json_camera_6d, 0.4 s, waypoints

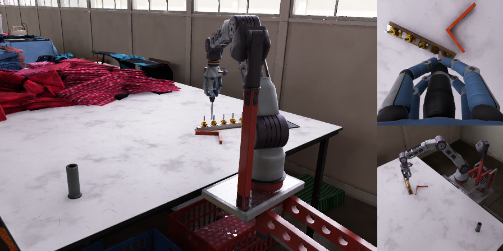R 125 -165 1808, -1 94 33, -67 24 -70, 5, tips 19 -11 146, 18 10 145, -18 11 145, -18 -12 146. Base. Camera 635, 2 -94 -33
{"arm": {"position": [0.125, -0.165, 1.808], "rotation": [0.743, 0.230, -0.628, -0.669, 0.237, -0.705], "gripper": 0.005, "thumb": [0.019, -0.011, 0.146], "index": [0.018, 0.010, 0.145], "middle": [-0.018, 0.011, 0.145], "ring": [-0.018, -0.012, 0.146]}, "base": [0.000, 0.000, 0.000]}

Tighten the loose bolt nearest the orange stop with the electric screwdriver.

{"arm": {"position": [0.125, -0.164, 1.808], "rotation": [0.744, 0.229, -0.628, -0.668, 0.238, -0.705], "gripper": 0.000, "thumb": [0.016, 0.005, 0.138], "index": [0.026, -0.012, 0.133], "middle": [-0.010, -0.012, 0.133], "ring": [-0.010, 0.012, 0.133]}, "base": [0.000, 0.000, 0.000]}
